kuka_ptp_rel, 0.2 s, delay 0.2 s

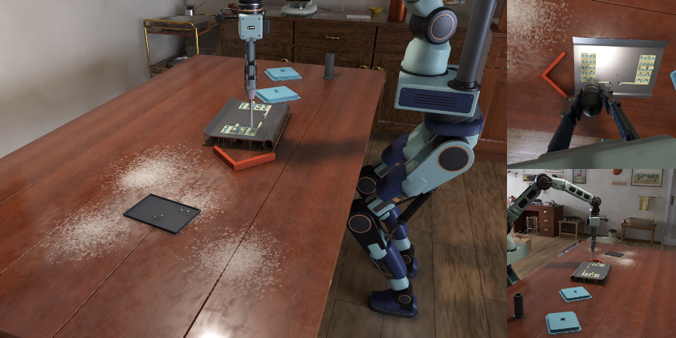R joints -30 37 9 77 -5 66 15, 501 332 193, 0 0 -100, 40 -92 0, 36. Torso joints 304. Base. Camera 100 1425 554, 29 -82 -49, -94 -34 0

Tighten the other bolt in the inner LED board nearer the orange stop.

PTP_REL {A1 0.03, A2 1.54, A3 -0.27, A4 -3.01, A5 -0.10, A6 1.17, A7 0.05}
GRIP(0.2)
